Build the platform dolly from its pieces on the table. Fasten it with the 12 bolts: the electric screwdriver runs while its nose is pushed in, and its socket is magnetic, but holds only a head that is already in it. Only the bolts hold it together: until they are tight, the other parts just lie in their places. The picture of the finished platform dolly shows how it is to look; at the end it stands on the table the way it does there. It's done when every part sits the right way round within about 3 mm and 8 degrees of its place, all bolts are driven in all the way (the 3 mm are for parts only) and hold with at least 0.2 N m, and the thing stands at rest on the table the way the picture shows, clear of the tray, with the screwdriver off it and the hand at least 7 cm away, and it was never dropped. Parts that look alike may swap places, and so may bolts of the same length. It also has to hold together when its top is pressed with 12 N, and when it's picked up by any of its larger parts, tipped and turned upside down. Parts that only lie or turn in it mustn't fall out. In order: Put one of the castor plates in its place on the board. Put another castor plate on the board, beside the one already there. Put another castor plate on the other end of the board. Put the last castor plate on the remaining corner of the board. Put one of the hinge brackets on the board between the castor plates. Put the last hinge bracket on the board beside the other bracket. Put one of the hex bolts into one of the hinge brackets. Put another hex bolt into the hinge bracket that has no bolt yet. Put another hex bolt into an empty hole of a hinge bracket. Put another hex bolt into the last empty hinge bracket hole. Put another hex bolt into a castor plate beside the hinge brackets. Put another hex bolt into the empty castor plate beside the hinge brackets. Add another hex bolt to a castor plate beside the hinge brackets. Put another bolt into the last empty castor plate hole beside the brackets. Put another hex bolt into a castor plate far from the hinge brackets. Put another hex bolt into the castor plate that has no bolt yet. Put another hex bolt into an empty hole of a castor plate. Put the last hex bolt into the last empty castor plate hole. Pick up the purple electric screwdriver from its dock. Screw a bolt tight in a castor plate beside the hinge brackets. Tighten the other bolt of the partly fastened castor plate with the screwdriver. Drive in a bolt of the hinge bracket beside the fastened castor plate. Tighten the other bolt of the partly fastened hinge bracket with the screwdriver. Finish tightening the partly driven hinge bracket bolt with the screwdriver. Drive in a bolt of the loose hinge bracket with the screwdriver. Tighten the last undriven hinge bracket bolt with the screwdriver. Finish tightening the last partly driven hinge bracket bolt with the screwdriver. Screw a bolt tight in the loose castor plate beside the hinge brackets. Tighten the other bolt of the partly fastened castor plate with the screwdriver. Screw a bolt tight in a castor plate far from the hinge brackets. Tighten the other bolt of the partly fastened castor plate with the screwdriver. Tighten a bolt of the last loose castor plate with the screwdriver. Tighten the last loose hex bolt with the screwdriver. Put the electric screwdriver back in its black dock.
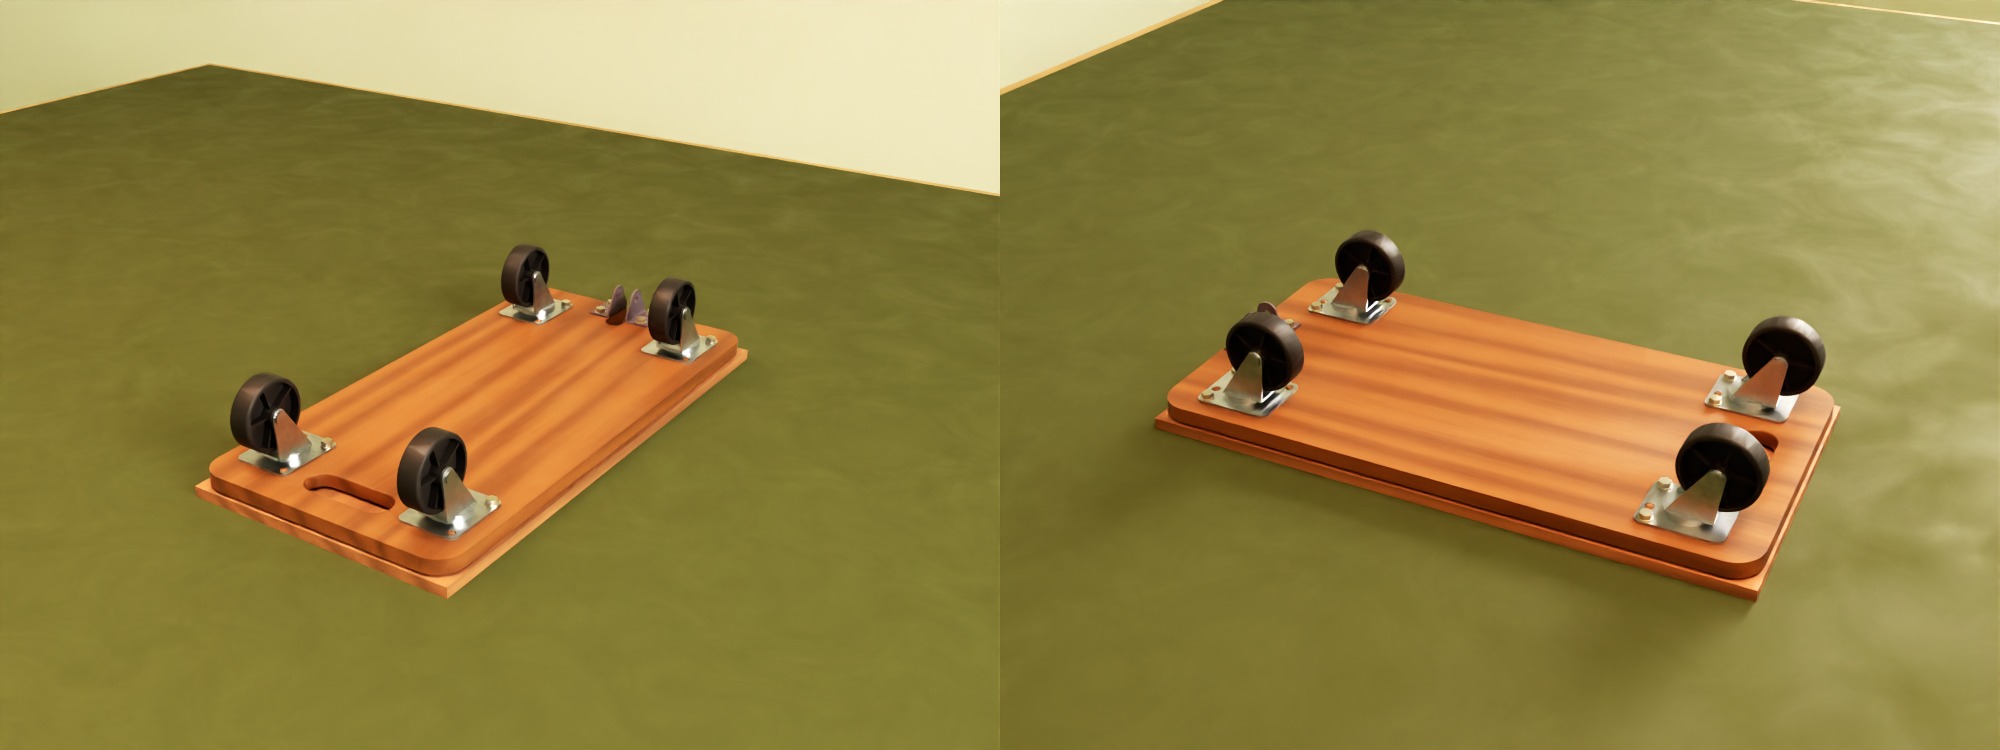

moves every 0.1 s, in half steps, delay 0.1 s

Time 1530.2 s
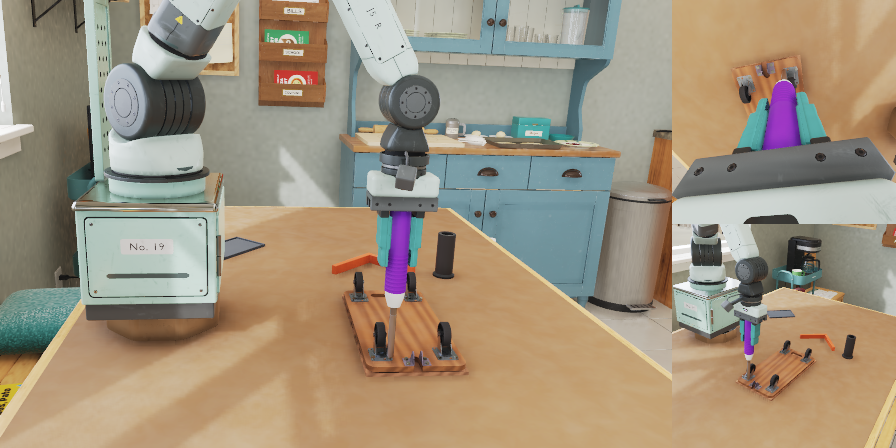C516 R526578460500600498401499489031e479453460

hold
hold
hold
hold
